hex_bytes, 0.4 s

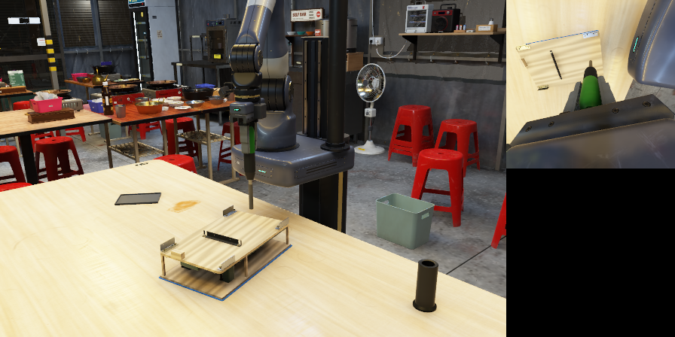R -19 296 1171, 0 100 0, 44 0 90, 30. Base. Camera 1332, -1 29 96, 100 3 0

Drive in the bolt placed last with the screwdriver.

B0A8DE8977F6811957FFF800800800
